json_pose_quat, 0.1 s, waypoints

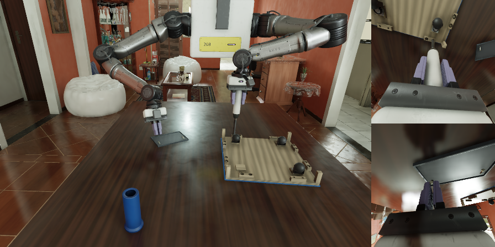R 397 -290 45, 41 17 -90, -37 93 0, 6. L 373 51 186, 2 -1 -100, 0 -100 1, 30. Base. Camera 1295 -159 466, -92 -1 -39, -1 100 1
{"right": {"position": [0.397, -0.290, 0.045], "rotation": [0.222, -0.184, 0.956, 0.045], "gripper": 0.006}, "left": {"position": [0.373, 0.051, 0.186], "rotation": [0.003, 1.000, 0.000, 0.012], "gripper": 0.030}, "base": [0.000, 0.000, 0.000]}

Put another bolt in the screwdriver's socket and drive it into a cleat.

{"right": {"rotation": [0.221, -0.182, 0.957, 0.045], "gripper": 0.000}, "left": {"position": [0.372, 0.051, 0.183], "rotation": [0.004, 1.000, 0.001, 0.013], "gripper": 0.001}}
